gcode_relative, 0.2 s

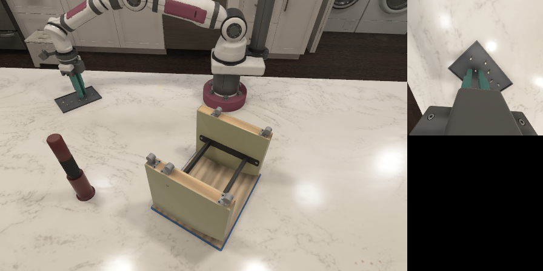R 20 -551 20, 0 0 -100, 99 -12 0, 14. Camera 796 -96 610, -69 2 -72, -1 100 4

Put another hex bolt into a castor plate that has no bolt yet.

G91 G1 X0.0 Y1.0 Z-1.0
